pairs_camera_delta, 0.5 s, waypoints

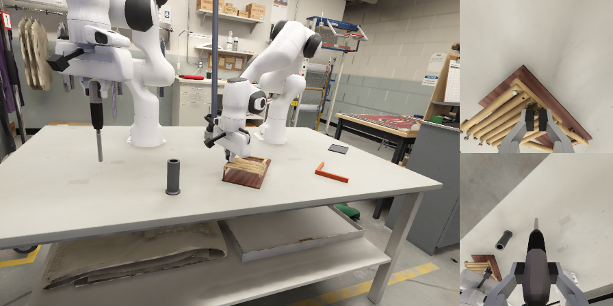R -338 -154 625, -10 94 34, -95 -18 24, 27. L -1 17 930, -9 94 33, -55 -33 77, 6. Camera 406, 10 -94 -33

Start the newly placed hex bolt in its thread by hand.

R: position x=+0 y=-1 z=+0 grip=-27 | L: position x=+0 y=-2 z=-1 rotation rx=-0.4 ry=+3.9 rz=+1.4 grip=+1
